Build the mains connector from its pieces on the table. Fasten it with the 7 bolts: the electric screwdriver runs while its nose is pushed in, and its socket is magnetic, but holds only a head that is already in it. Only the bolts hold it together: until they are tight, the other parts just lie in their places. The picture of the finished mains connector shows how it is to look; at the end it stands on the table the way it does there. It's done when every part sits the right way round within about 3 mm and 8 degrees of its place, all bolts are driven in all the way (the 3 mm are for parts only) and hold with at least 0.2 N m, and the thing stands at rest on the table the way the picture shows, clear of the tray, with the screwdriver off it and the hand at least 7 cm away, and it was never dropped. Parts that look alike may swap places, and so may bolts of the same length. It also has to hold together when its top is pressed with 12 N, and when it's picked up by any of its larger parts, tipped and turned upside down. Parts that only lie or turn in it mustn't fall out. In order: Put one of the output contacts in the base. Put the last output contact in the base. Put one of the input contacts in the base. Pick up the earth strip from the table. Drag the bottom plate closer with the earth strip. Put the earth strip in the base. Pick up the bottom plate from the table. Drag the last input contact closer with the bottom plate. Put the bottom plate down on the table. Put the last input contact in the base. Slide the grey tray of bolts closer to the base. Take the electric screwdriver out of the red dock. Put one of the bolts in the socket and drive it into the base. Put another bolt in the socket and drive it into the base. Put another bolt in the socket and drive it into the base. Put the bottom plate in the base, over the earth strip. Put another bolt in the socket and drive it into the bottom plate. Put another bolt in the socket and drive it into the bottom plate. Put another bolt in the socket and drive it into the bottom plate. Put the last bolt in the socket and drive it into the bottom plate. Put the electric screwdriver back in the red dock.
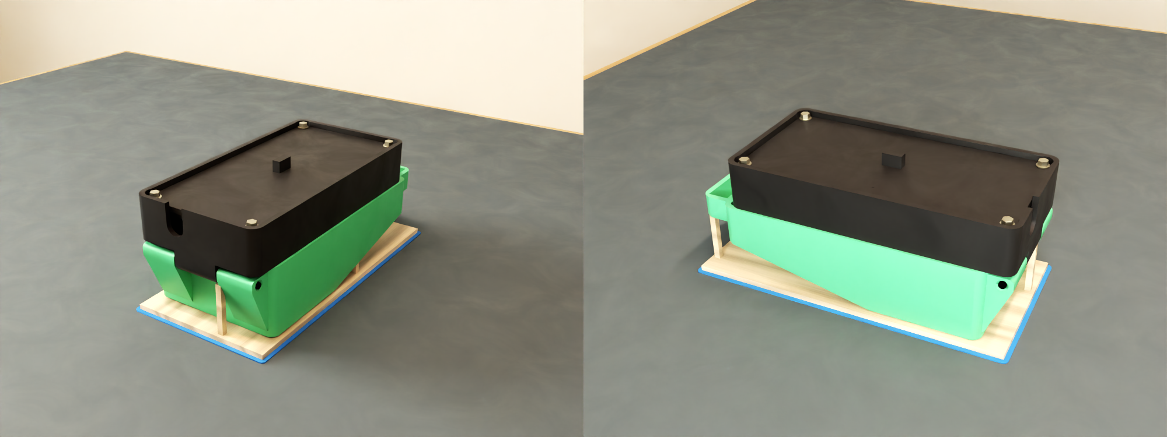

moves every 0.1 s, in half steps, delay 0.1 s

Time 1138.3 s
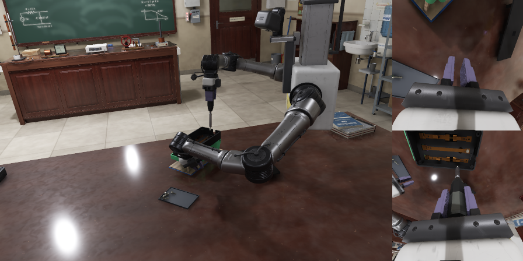C524 R507615610495600494539508592029e540585687 L488668538534585540593464496016e541631474

R483500523503500498500 L484504488503530521500
R480498522 L482504489503532521500
R480498522502500499500 L481502490503532521500
R481500524503500498500 L482504489502532520500
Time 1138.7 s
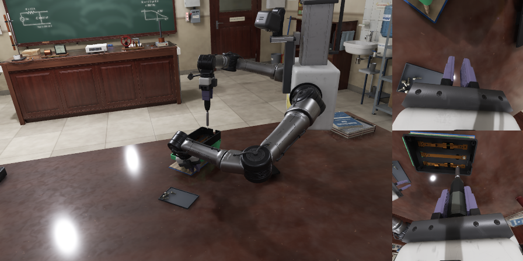C524 R503615615497600496539505592029e540585688 L485669535529589534594479473016e540630475

R483500523503500496500 L484504488500532521500
R482500521503500496500 L483504486500532521500
R482498521 L482504487501532518500
R486498517502500499500 L486504492501524513500
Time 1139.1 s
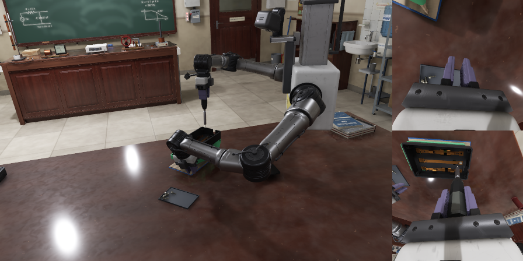C524 R499616619499600497539503592029e540586689 L482670533525593528588491454016e539630476

L494502497499512507500
hold
hold
hold
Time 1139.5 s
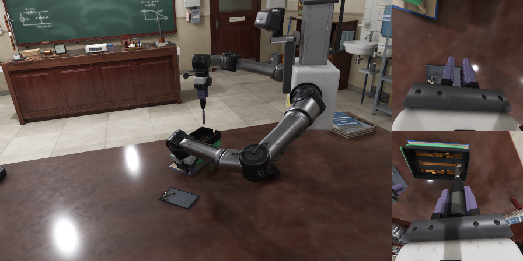C524 R498616621499600498539502592029e541586690 L481670532523594526584495446016e539630476

hold
hold
hold
R494502506 L494500497500510504500
R488504516502500499500 L486500492500524512497
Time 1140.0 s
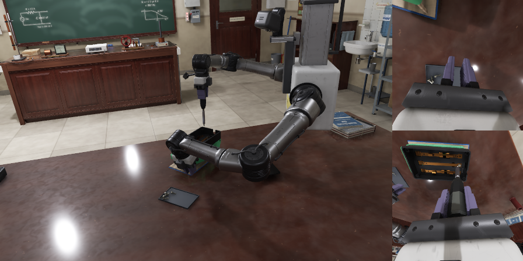C524 R498616621499600498539502592029e541586690 L480670532523594526584495446016e539630476

R484508520 L481502490499532514509
R485510518502500499500 L481504490498534517500
R489514513502500499500 L482504489498536517500
R495514507 L483504486497536515500
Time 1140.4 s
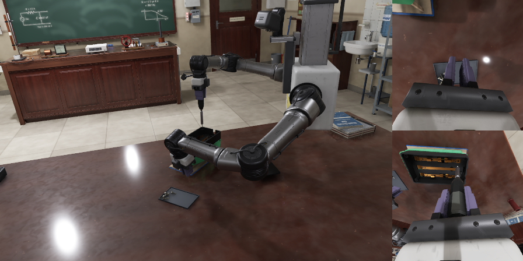C524 R495618624500600499539501592029e541587691 L477671530518596520569503428013e537630477

R497514504 L482504487496534514500
R498514501 L482504487496534514497
R500514500 L482502487496536514500
R500514500 L482502489496536514500
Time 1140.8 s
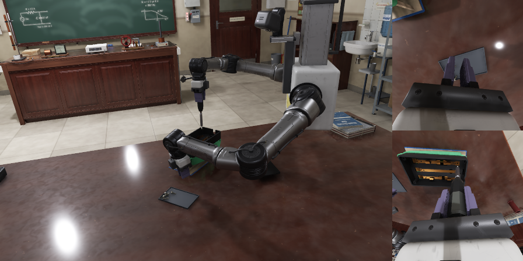C524 R495622625500600499539500592029e541589691 L472671527512598513544506410015e536629478

R500514500 L482504489495536512496
R500514500 L482504489495536512500
R500514500 L482504489495536512500
R500514500 L482502487492534511500
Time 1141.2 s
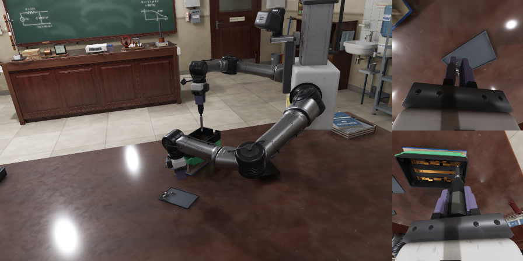C524 R495625625500600499539501592029e541591692 L469672525507599507521506402011e536628479

R500514500 L482504487492534511500
R500514500 L482506489493534508500
R500512500 L487516489492530507504
R500512500 L489524492494522506500
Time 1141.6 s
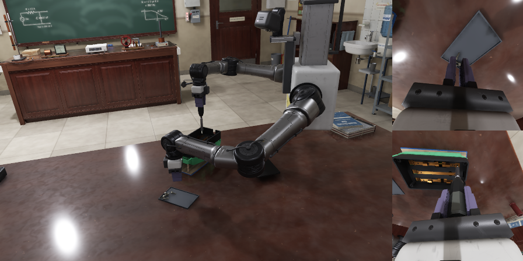C524 R495629625500600499539500592029e541593692 L465674522501600500493500400011e535628479

R500508500 L494530494497514504500
R500506500 L499528498
L500516500501502502504
L498506501501500502497
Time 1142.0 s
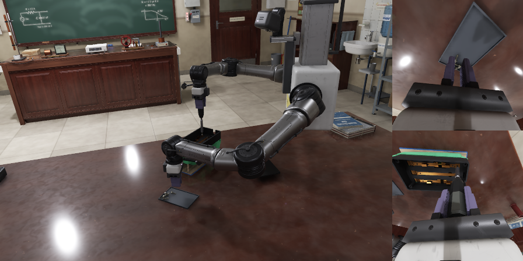C524 R495630625500600499539501592029e541594692 L465679521499600499487499401015e535630480

R498498501
hold
L500498500500500500496
hold
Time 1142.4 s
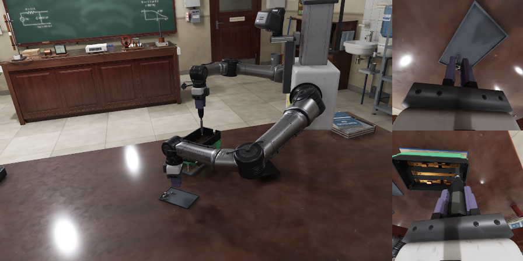C524 R495630625500600499539501592029e541594692 L465679521499600499487499401011e535630480

hold
L500500500
hold
hold
L500500500500500500504
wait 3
L500500500500500500504
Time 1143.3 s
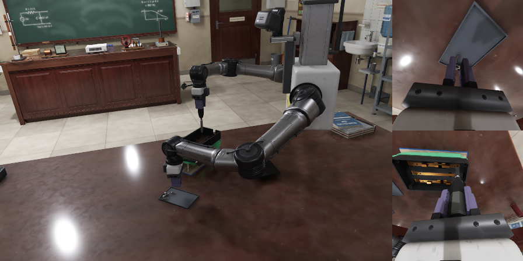C524 R495630625500600499539501592029e541594692 L465679521499600499487499401015e535630480

L500500500500500500497
hold
hold
L498500501500500500509
hold
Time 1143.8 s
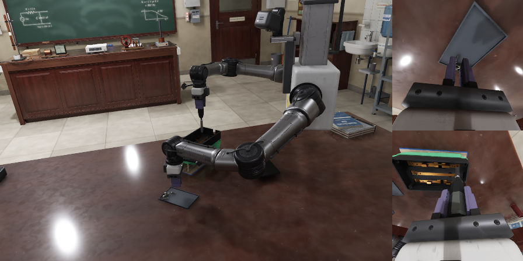C524 R495630625500600499539501592029e541594692 L465679521499600499487499401012e535630480

hold
hold
L500500500500500500497
hold
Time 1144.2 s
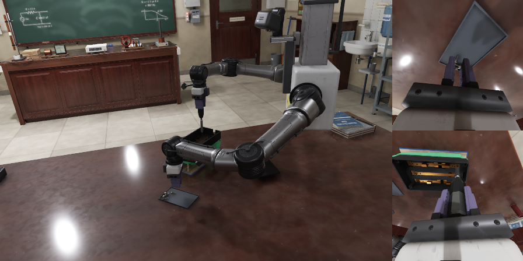C524 R495630625500600499539501592029e541594692 L464679521499600499487499401015e535630480

hold
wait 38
R500500500
R499502498
R500504500
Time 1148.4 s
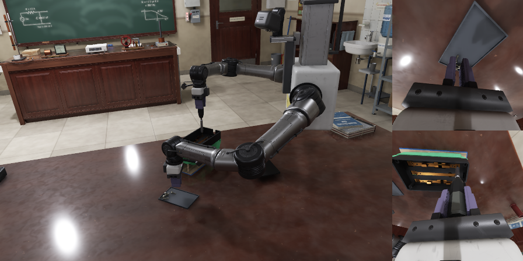C524 R495630625500600499539501592029e541594692 L465679521499600499487499401012e535630480

R500504500
hold
R500502500
R500504500
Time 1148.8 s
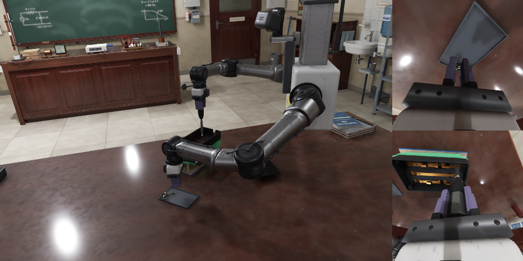C524 R495631625500600499539501592029e541595692 L465679521499600499487499401012e535630480

R500504500
R500504500e499494498
R500506500
R500506500
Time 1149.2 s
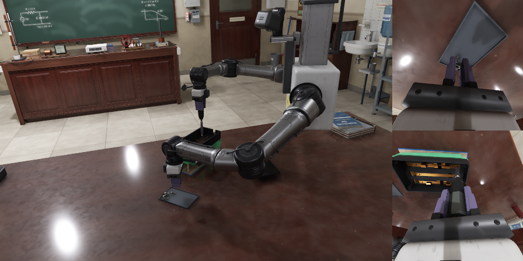C524 R495632625500600499539500592029e541595692 L465679521499600499487499401012e535630480

R500508500
R500508500
R498506501
hold
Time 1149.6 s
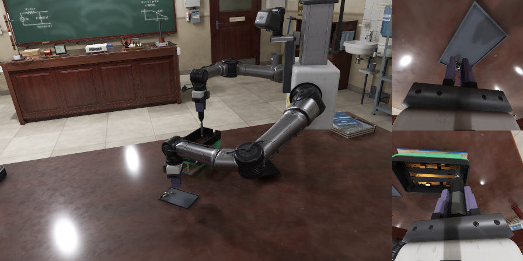C524 R495634625500600499539501592029e541595692 L464679521499600499487499401012e535629480

hold
hold
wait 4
R500506500
R500512500
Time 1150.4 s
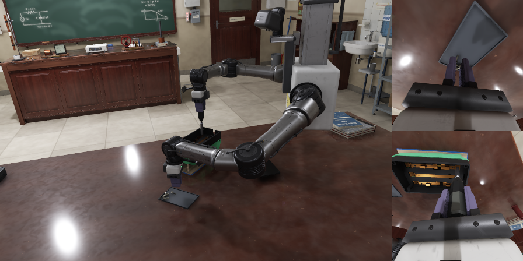C524 R495634625500600499539501592029e541596692 L464679521499600499487499401012e535630480

R500514500
R502514499
R502514499
R502514499
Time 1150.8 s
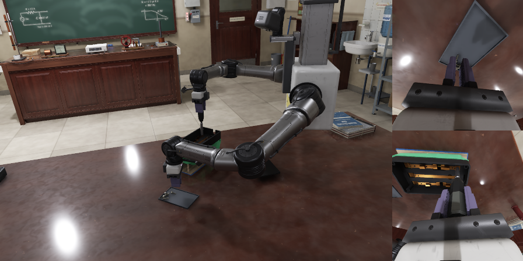C524 R495635625500600499539500592029e540596692 L464679522499600499487499401012e535629480

R500516500
hold
hold
R502516499
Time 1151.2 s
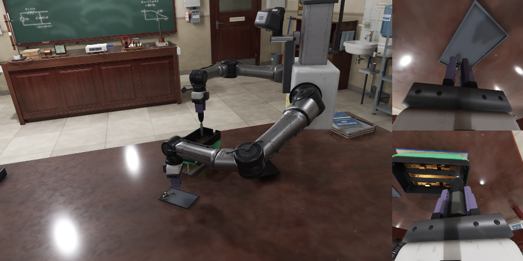C524 R494635625501600499539500592029e540596692 L464679522499600499487499401012e535629480

hold
hold
hold
R502516499
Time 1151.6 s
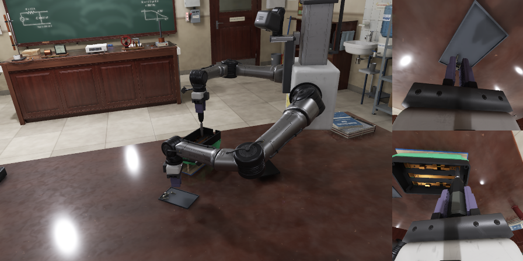C524 R494636625500600499539500592029e540596692 L464679522499600499487499401012e535630480

hold
hold
hold
hold
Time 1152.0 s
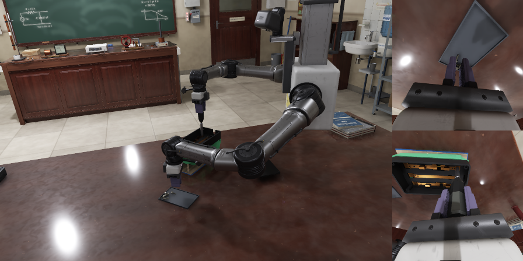C524 R495636625500600500539500592029e540597692 L464679522499600499487499401012e535630480

R502516499
hold
R502516499500500500500
hold
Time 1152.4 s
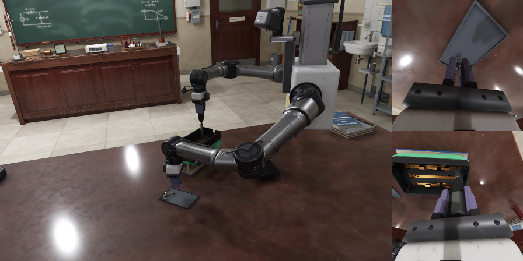C524 R495636625500600500539500592029e540597692 L464679522499600499487499401012e535629480

hold
hold
hold
hold
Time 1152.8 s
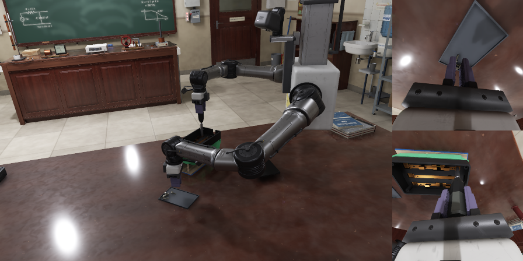C524 R495636625500600500539500592029e540597692 L464679522499600499487499401012e535630480

R501516502
hold
hold
R502514499
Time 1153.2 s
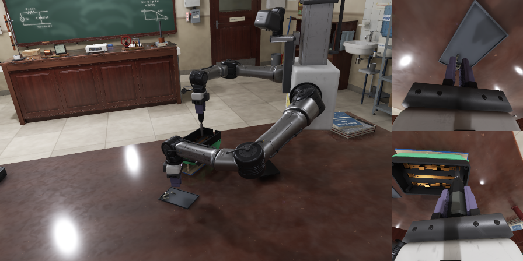C524 R494637625501600499539500592029e540597692 L464679522499600499487499401012e535629480

hold
hold
hold
hold
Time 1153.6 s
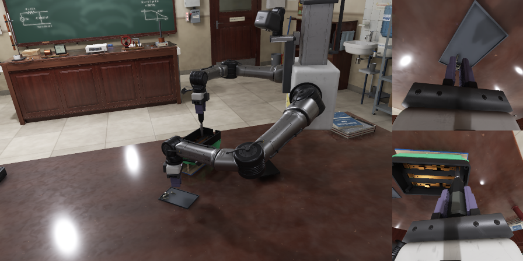C524 R494637625500600500539500592029e540597692 L464679522499600499487499401012e535630480

hold
hold
hold
hold
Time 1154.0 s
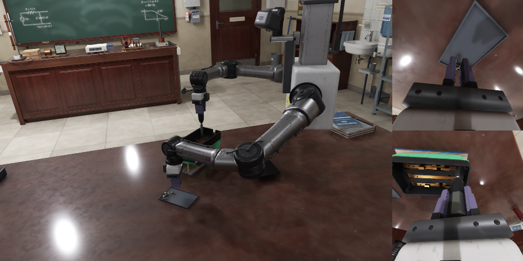C524 R495637625500600500539500592029e540597692 L464679522499600499487499401012e535629480

hold
hold
hold
hold
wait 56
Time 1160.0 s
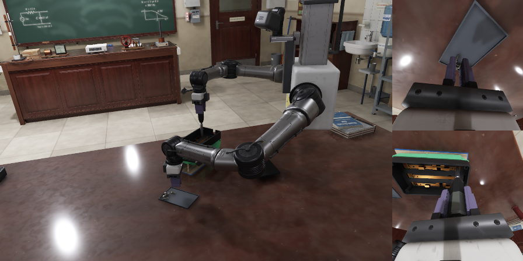C524 R495637625500600500539500592029e540597692 L464679522499600499487499401012e535629480

hold
hold
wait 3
L502506499
L502514499499498498500
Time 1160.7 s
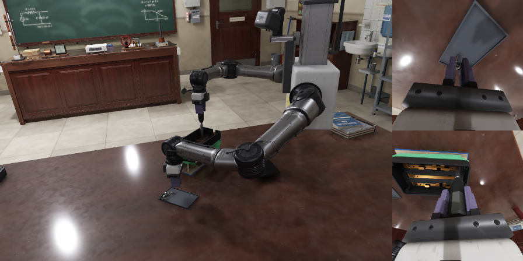C524 R495637625500600500539500592029e540597692 L464679522499600499487499401012e535629480

L501528502
L501540502500496500500
L503544501
L503536498
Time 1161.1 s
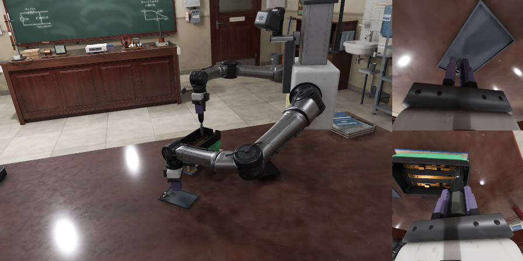C524 R495637625500600500539500592029e540597692 L464686522499600499489499401012e535632481

L502526499
L500514500
L500508500
hold
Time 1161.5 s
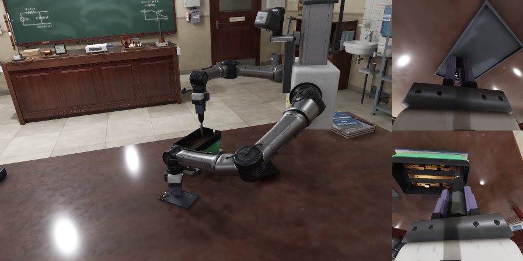C524 R495637625500600500539500592029e540597692 L464690522499600499489499401012e535634482

hold
L502500499500500500497
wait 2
L500500500500500500509
L500500500500500500497
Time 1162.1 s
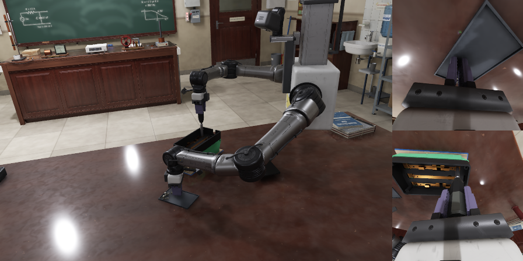C524 R495637625500600500539500592029e540597692 L464691522499600499489499401008e535634482

hold
hold
hold
hold
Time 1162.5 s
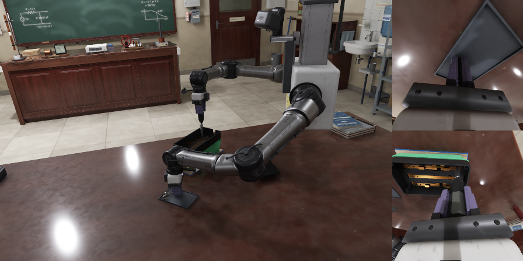C524 R495637625500600500539500592029e540597692 L464691522499600499489499401004e535634482

hold
hold
L502500499500500500509
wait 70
L503496501
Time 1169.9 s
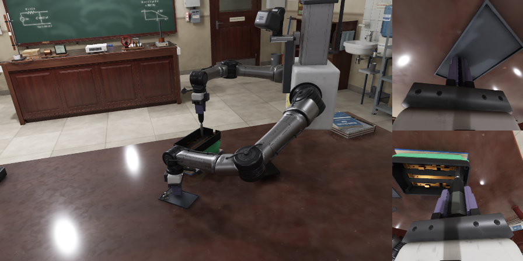C524 R495637625500600500539500592029e540597692 L464691522499600499489499401005e535634482

R502506499 L503486501
R502500499 L503472501
R502488499 L501456502501500502500e499478487
R500476500 L506450506504502507500
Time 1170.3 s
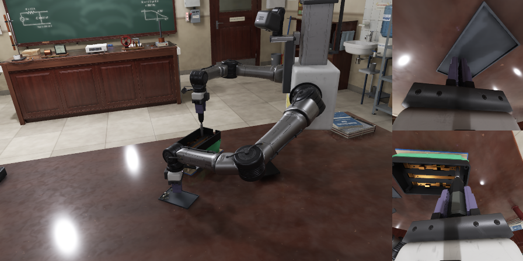C524 R495636625500600500539500592029e540597692 L465687522499600499489499401005e535633481

R500456500 L514460517506506515500
R501438497 L523474528509508520500
R502430492500498500500e500456488 L530486538512512525500
R504428482500492500500 L533488539512512530500
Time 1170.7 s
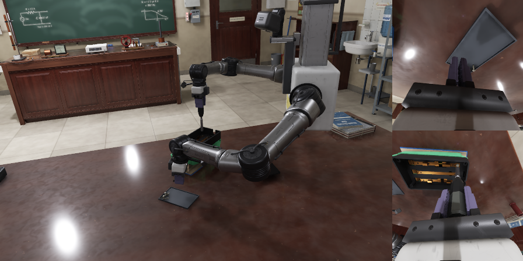C524 R495627625500600500539500592029e540593692 L468679527487599504484502401005e538630476

R507440467500486500500 L534492540513512532500
R509458451500480500500 L534492540515512531500
R512474440500474500500 L532492541515514531500
R513484433501472502500 L532490541515514531500
